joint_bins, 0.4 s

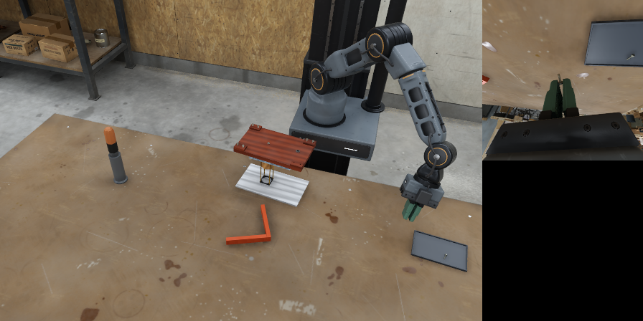R joints -44 40 93 -33 44 -115, 486 314 108, 36 -18 -91, 0 98 -20, 6. Torso joints 460. Base. Camera 1387 123 979, -72 -24 -65, -32 95 0

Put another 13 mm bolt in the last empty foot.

133 96 174 57 136 210 0 128 128 128 128
